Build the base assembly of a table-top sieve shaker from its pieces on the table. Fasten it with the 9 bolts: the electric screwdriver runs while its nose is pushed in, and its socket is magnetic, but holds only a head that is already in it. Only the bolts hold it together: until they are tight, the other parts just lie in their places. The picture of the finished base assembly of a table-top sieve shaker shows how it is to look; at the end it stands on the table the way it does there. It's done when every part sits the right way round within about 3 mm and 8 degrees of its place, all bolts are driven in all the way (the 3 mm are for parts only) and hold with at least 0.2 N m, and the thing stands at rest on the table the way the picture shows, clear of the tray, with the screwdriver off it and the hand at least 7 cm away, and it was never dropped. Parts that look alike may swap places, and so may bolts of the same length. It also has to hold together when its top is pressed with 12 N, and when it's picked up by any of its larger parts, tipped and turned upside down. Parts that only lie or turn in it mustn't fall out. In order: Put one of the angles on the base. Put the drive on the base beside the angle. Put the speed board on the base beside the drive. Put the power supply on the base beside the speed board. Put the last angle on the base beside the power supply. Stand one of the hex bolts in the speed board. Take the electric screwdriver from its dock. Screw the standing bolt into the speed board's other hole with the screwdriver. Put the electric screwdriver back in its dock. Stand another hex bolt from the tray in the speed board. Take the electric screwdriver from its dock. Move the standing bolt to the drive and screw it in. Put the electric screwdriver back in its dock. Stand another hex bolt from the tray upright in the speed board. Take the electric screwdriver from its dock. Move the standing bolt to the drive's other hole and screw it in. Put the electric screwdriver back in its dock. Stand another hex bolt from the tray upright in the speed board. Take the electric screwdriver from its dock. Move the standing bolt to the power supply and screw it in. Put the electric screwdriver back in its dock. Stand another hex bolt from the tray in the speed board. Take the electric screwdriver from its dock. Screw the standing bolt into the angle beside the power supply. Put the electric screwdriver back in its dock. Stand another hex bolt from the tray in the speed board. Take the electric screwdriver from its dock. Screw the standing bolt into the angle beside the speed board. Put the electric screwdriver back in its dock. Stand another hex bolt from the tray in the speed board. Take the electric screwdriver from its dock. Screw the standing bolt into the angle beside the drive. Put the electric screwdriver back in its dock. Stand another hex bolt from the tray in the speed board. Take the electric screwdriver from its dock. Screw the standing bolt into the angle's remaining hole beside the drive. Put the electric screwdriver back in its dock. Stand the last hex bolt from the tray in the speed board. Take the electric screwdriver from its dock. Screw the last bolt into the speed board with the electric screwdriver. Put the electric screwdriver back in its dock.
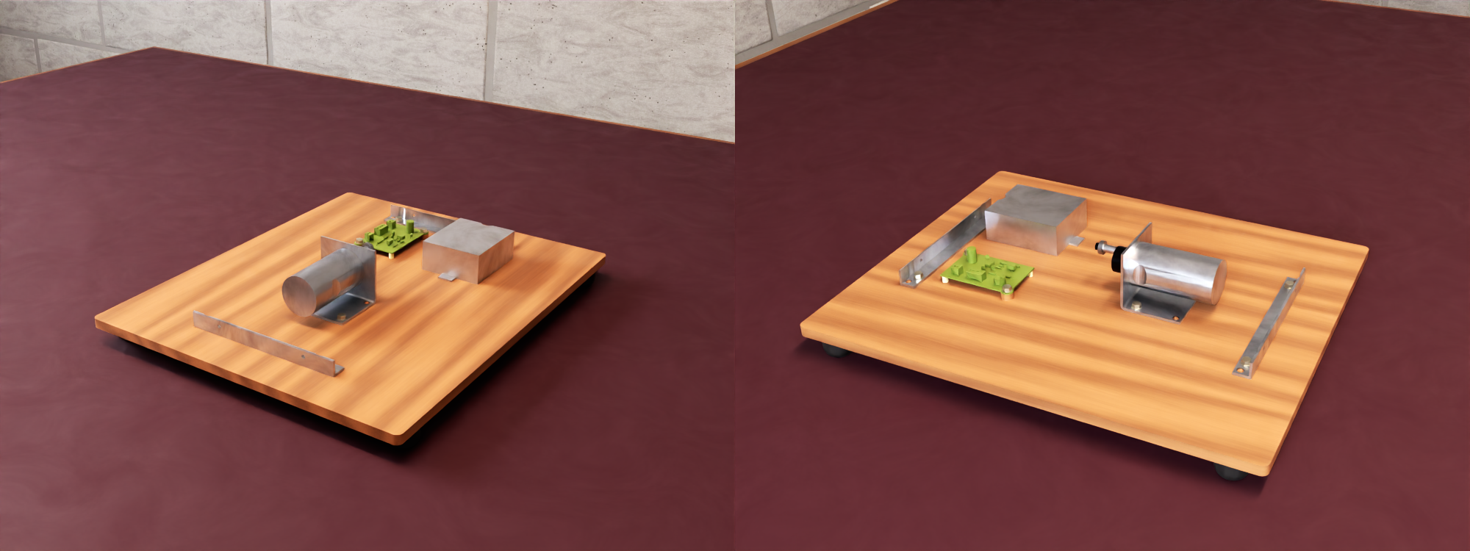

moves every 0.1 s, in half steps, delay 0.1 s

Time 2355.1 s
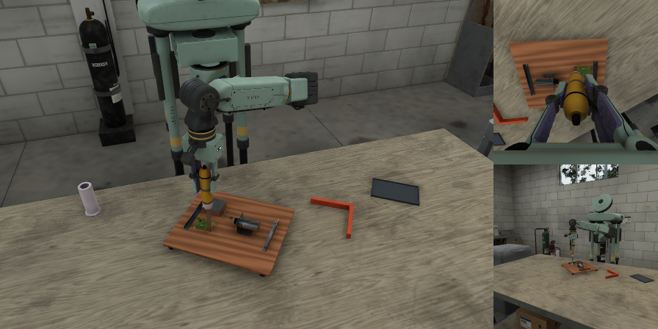C536 R473648433498600500408498539029e539609492

hold
hold
R501512497
hold
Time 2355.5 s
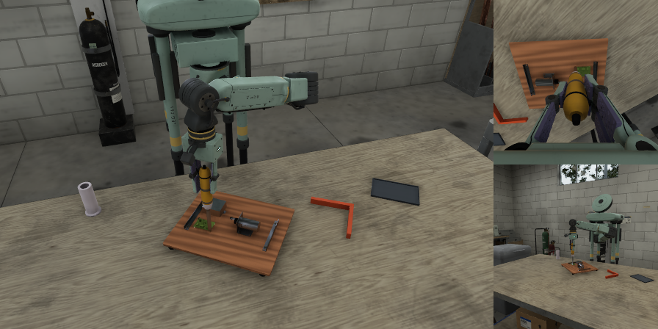C536 R473648433498600500408499539029e539609492

R500514500
hold
hold
hold
